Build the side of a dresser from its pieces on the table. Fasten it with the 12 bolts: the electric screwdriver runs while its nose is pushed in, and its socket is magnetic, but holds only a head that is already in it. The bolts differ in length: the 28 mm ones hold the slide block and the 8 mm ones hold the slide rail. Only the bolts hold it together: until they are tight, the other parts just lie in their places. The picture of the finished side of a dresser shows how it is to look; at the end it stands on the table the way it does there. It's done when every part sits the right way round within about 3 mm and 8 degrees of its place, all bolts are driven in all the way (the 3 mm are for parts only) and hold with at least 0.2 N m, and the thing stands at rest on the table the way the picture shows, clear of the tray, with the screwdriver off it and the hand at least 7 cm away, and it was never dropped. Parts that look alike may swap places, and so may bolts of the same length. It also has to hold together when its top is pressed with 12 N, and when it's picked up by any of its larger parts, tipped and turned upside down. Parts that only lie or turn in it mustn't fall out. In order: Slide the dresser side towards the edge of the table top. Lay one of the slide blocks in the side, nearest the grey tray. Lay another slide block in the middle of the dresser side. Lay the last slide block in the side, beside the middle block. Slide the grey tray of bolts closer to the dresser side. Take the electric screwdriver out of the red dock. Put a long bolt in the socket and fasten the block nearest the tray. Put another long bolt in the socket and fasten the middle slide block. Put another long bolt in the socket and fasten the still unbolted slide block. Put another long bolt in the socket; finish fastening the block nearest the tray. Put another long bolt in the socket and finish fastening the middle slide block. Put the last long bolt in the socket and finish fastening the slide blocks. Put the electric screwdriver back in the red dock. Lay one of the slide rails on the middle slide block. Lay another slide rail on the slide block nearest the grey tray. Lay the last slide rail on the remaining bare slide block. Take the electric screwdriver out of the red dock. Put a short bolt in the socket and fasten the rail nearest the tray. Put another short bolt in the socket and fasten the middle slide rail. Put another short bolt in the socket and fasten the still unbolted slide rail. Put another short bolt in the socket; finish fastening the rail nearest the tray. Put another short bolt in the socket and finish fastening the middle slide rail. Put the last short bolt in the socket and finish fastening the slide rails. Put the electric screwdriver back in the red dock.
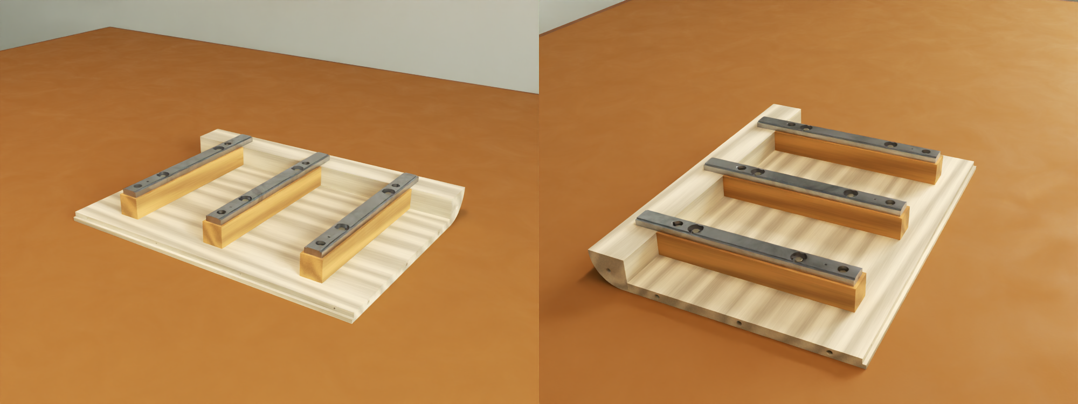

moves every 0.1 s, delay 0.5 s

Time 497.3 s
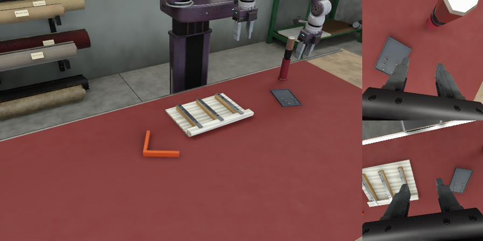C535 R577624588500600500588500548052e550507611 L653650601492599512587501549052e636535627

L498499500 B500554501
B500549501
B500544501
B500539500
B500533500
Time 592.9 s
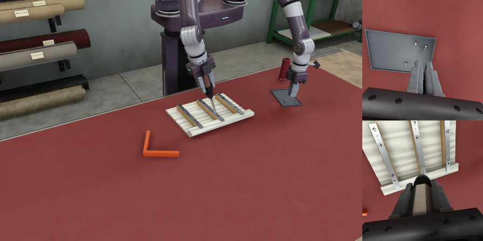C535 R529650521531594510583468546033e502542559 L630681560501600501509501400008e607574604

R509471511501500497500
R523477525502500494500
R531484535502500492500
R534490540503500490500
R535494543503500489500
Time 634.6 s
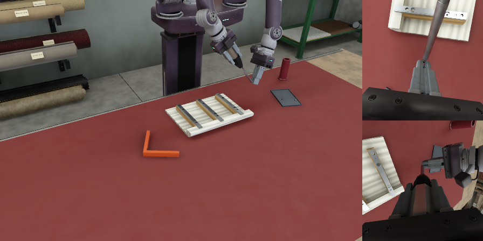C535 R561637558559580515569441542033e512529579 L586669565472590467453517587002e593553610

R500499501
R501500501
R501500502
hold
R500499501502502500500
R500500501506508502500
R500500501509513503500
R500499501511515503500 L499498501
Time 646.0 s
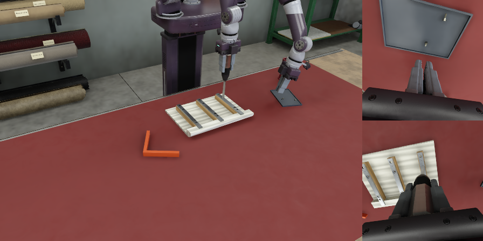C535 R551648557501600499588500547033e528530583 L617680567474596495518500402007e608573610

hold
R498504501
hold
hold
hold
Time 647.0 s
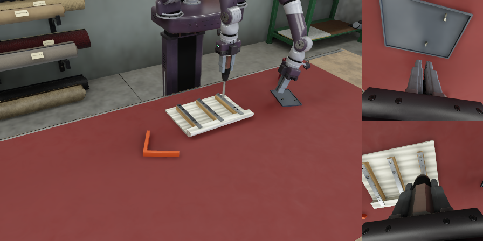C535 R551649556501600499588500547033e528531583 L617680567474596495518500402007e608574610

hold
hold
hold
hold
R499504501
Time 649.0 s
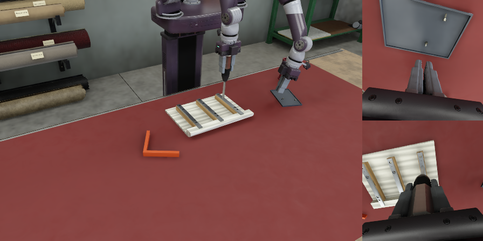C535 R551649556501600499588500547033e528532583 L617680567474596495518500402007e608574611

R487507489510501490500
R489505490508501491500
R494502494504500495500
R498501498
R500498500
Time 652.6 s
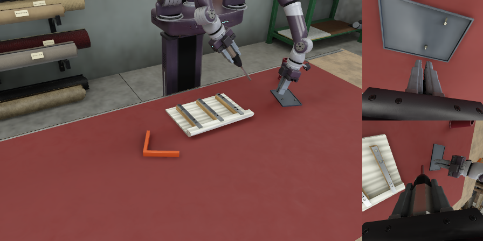C535 R559634556559580514569441542033e510529580 L618684567475597495522501403007e609577611

hold
hold
hold
hold
L499501501
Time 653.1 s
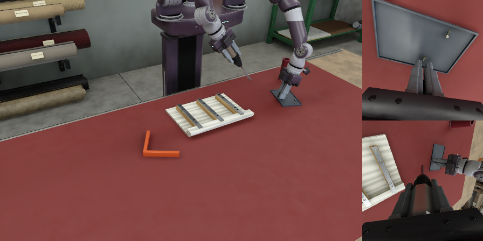C535 R559634556559580514569441542033e510529580 L620689568475597493526500403007e610581611

L499502500
L500502500
L500501501
L500501501
L499501501
L499501501
hold
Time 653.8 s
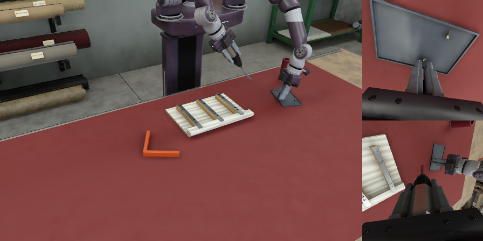C535 R559634556559580514569441542033e510529580 L620690567475597493526500403007e610582611

hold
hold
hold
hold
hold
hold
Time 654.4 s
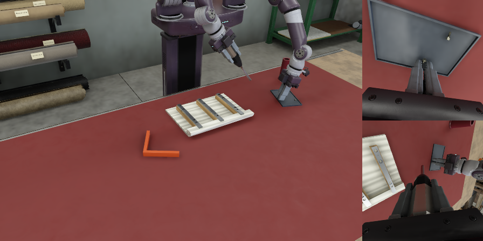C535 R559634556559580514569441542033e510529580 L620690568475597493526500403007e610582610

L499499501500500500497
hold
hold
L500499501
hold
L500499501500500500496
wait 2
L499499501500500500508
L499498501500500500505
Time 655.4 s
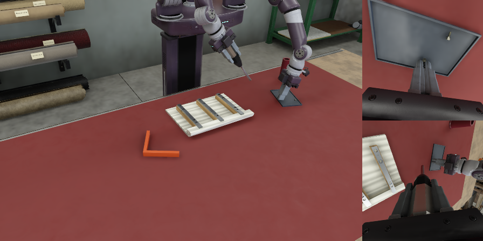C535 R559634556559580514569441542033e510529580 L620690568475597493526500403002e610582610

L499490501
L499482501
L499481501
L499485501
L499492501
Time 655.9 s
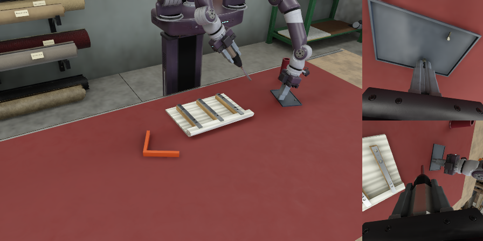C535 R559634556559580514569441542033e510529580 L620690568475597494526500403002e610582610

hold
hold
hold
hold
L498498500500495500500
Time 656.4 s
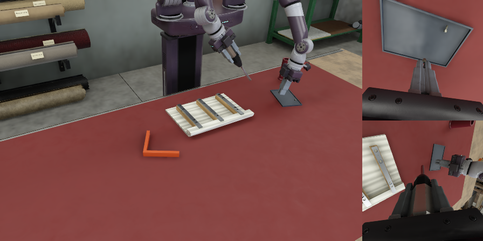C535 R559634556559580514569441542033e510529580 L620683568475597494526500403002e610576611

L494496500502485501500
L490495501504475502500
L487494500506468504500
L485494499507463505500
L485493498507461505500
L485493499507461506500
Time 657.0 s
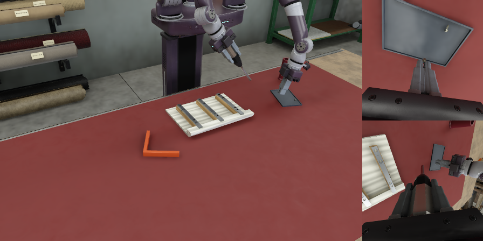C535 R559634556559580514569441542033e510529580 L619682567475596492536502407002e609575611

L486493499507461506500
L486493500507461507500
L486493500507461507500
L486493499507462508500
L486493500508462509500
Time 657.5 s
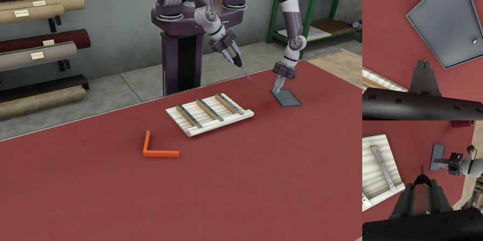C535 R559634556559580514569441542033e510529580 L611680567474596487586516451002e606569611

L486493500508462509500
L486494500507462509500
L486495500507462509500
L486494500507462510500
L486494500507462511500
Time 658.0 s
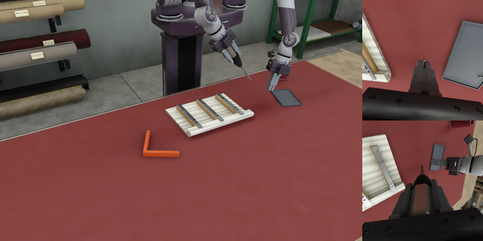C535 R559634556559580514569441542033e510529580 L603676566473595481590531531002e602563611

L486493500507462511500
L485493499507462511500
L484494499507463512500
L485494499507464512500
L486494500507467512500
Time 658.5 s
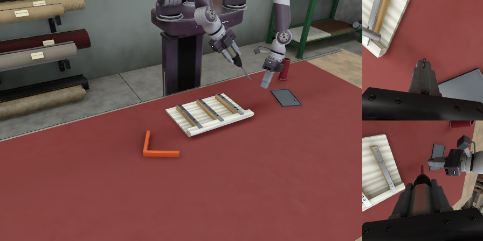C535 R559634556559580514569441542033e510529580 L596673566473593475545535582002e599559611

L489494500506472511500
L492495500504479508500
L495497501502487504500
L497498501501495502500
L499499501
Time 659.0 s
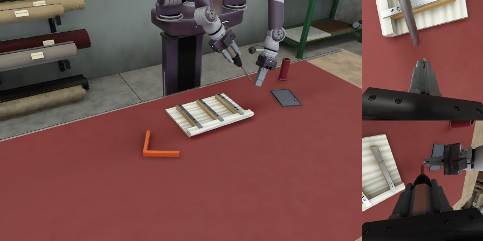C535 R559634556559580514569441542033e510529580 L588671565472591470475524594002e594555611

hold
hold
hold
hold
hold
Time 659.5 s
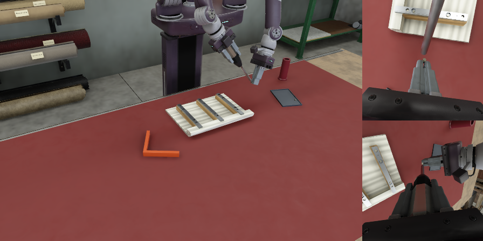C535 R559634556559580514569441542033e510529580 L586669565472590468453517587002e593554611

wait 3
R501501503
R503504506
R503505506
R503504504
R502502502 L500498502
hold
hold
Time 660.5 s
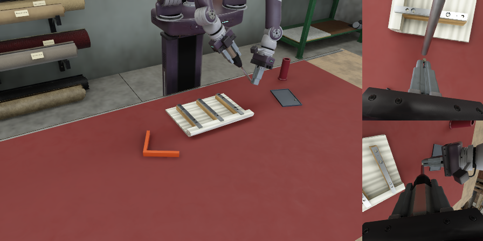C535 R560635557559580514569441542033e511529580 L586669565472590468454517587002e593554611

hold
hold
hold
R500497502
hold
R501499502
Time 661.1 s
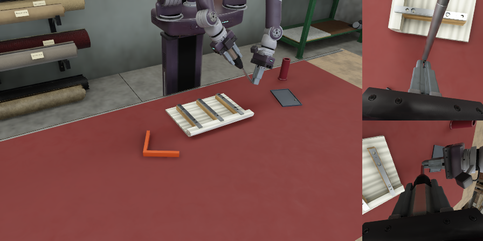C535 R561637557559580514569441542033e512530580 L586669565472590468454517587002e593554611

hold
R501500501
R500500501502503500500
R500499502507510502500
R500499502510514503500
R500499501511515503500
R500499501511515502500
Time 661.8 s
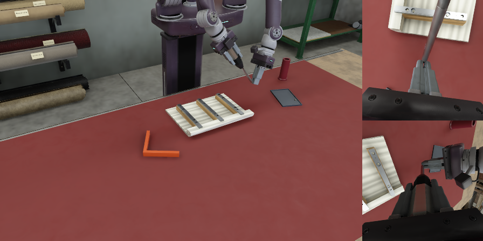C535 R561637558559580514569441542033e512530580 L586669565472590468454517587002e593554611

R500499501511515502500
R500499501511515503500
R500499501511515503500
R500499501508512502500
R500499501504506501500
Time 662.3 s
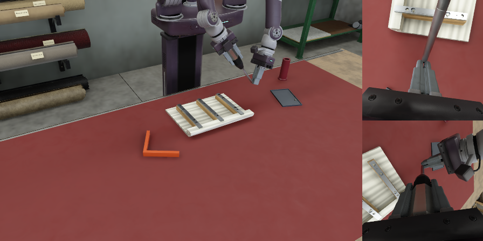C535 R562637558559580514579440514033e512530579 L586669565472590468454517587002e593554611

hold
hold
hold
R500498502501502500500
R500499502505508501500
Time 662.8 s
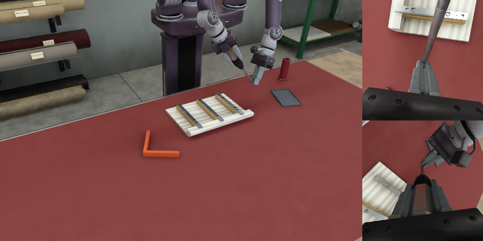C535 R562638558558580515581443486033e513530579 L586669565472590468454517587002e593554611

R500499501509513502500
R500499501511514502500
R500499501510513502500
hold
R500499501502502500500
hold
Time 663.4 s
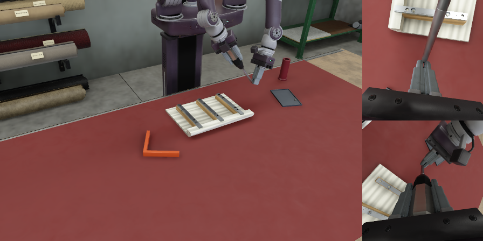C535 R561638558558580514581446477033e513530579 L586669565472590468454517587002e593554611

hold
R500498502500501500500
R500499502504506501500
R500499502508511502500
R500499501511514502500
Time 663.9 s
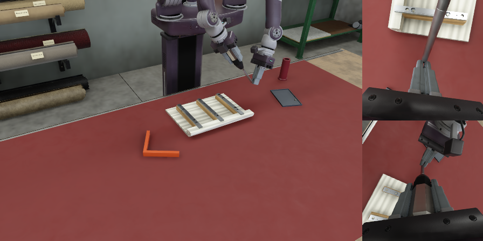C535 R561638558558580515577452459033e513530578 L586669565472590468454517587002e593554611

R500498501511515503500
R500498501507509502500
R500498501502503500500
hold
R499498501
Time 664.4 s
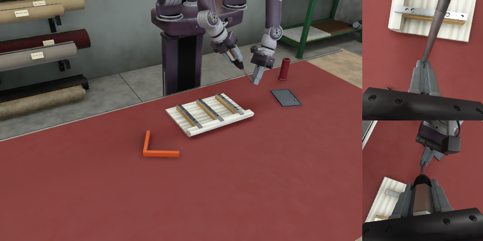C535 R562638558558580514573457446033e513530578 L586669565472590468454517587001e593554611

hold
hold
hold
R499497501
hold
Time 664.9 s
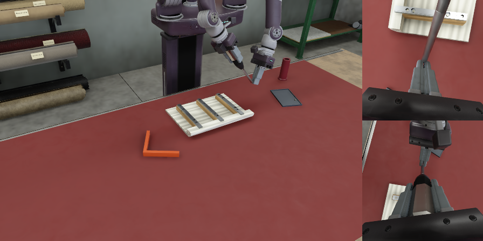C535 R562638558558580515567464435033e513530578 L586669565472590468454517587001e593554611

hold
hold
hold
hold
L500501501500499499515
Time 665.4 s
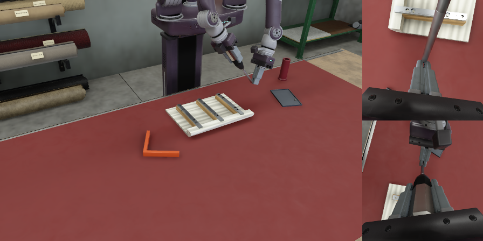C535 R562638558558580514567463435033e513530578 L586669565471590468454517587002e593554611

L500501501500499499510
L499500501500500500500
hold
R498496500 L501495502500500500497
R492487498 L507486505500500499497
R485481496497496502500 L517483508501501497497
R480487494490487506500 L532494508504504491500
R478497493484479509500 L545507506507506487500
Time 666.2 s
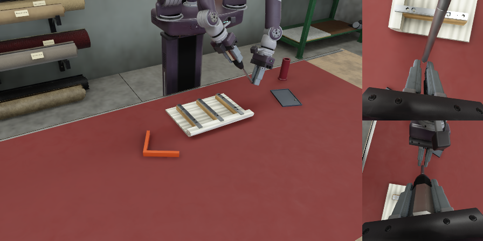C535 R561637558558580514567463435033e513530578 L586669565472590468453517587012e593554611

R480504491482475511500 L550514503509506485500
R481506492483474512500 L550515501509506484500
R482506494484473513500 L549514500509506484500
R482506495485472513500 L548513500509506484500
R481505493487471513500 L549513501509506484500
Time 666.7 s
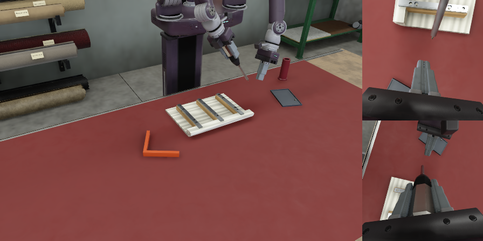C535 R554632556551585513576462448033e509525582 L596666567479594472458517589000e598549611

R481505491490471514500 L549514502510506484500
R483506492492473513500 L546512502510506485500
R485505493493477512500 L540509501508505487500
R489503495496482509500 L530506501506504490500
R493499498498488506500 L519503502504503493500
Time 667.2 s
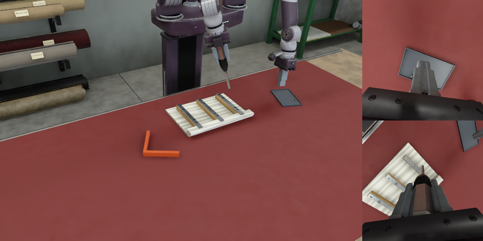C535 R544636552524597506597475503033e512524584 L623674567503599490473511596000e606557605

R496498500 L509501501
R498498501499498501500
hold
hold
L500499501501500500500
